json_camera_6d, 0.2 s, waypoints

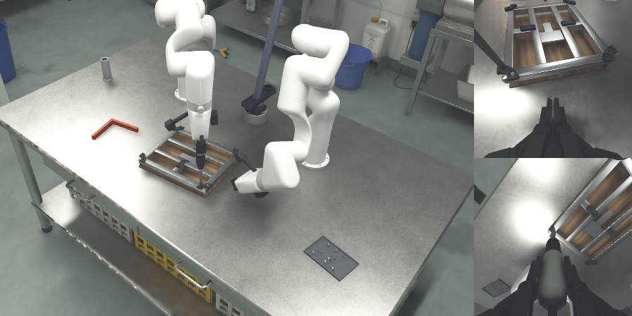R -118 -47 1559, -3 75 66, -16 -65 74, 31. L 4 86 1684, -58 10 81, 69 -46 56, 2. Camera 1989, 3 -75 -66
{"right": {"position": [-0.118, -0.047, 1.559], "rotation": [-0.987, 0.079, -0.140, -0.158, -0.652, 0.742], "gripper": 0.031}, "left": {"position": [0.004, 0.086, 1.684], "rotation": [-0.423, -0.884, -0.198, 0.694, -0.456, 0.557], "gripper": 0.002}}

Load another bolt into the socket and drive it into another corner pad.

{"right": {"position": [-0.119, -0.042, 1.564], "rotation": [-0.988, 0.076, -0.137, -0.153, -0.654, 0.741], "gripper": 0.000}, "left": {"position": [0.004, 0.086, 1.684], "rotation": [-0.422, -0.884, -0.198, 0.694, -0.456, 0.557], "gripper": 0.000}}
